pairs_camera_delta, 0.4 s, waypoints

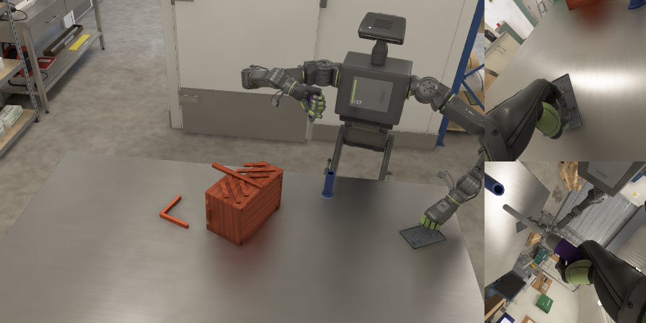R 286 -168 1766, 34 73 -59, 90 -8 42, 0, tips 36 63 103, 20 35 71, 5 34 70, -9 31 65, -21 38 54. L 715 251 1875, -7 75 66, 87 -27 41, 0, tips 18 -39 105, 19 -54 106, 7 -43 70, -10 -40 62, -21 -39 56. Base. Camera 2090, 1 -80 -60

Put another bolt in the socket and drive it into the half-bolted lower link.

R: position x=+0 y=-1 z=+0 rotation rx=+0.2 ry=+0.0 rz=+0.1 thumb thumb_x=-1 thumb_y=+2 thumb_z=-1 index index_x=+1 index_y=+9 index_z=-14 middle middle_x=+0 middle_y=+9 middle_z=-12 ring ring_x=-2 ring_y=+12 ring_z=-13 little little_x=+1 little_y=+0 little_z=+0 | L: position x=-5 y=-1 z=+9 rotation rx=-0.1 ry=-0.4 rz=+0.6 thumb thumb_x=+0 thumb_y=+2 thumb_z=+2 index index_x=-1 index_y=-2 index_z=+2 middle middle_x=+0 middle_y=+0 middle_z=+2 ring ring_x=+0 ring_y=+1 ring_z=+3 little little_x=+0 little_y=+0 little_z=+2 | base forward=+0 left=+0 turn_left=+0.0
